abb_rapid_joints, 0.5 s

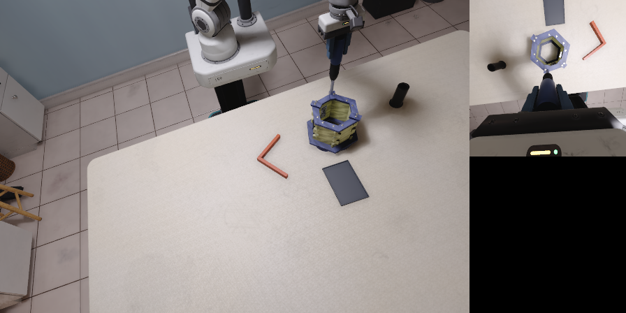R joints -41 16 105 -2 58 42, 427 317 321, 4 0 -100, 1 -100 0, 34. Torso joints 515. Base. Camera 1062 -42 937, -53 -2 -85, 23 96 -17
MoveAbsJ [-41.5,15.6,104.9,-1.7,58.3,41.8], vmax, fine, tool0;
g_MoveTo 34.1;
Set_torso [514.9];
Set_base [0.0,0.0,0.0];

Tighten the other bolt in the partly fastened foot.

MoveAbsJ [-41.4,16.3,105.3,-1.4,57.7,41.6], vmax, fine, tool0;
g_MoveTo 19.7;
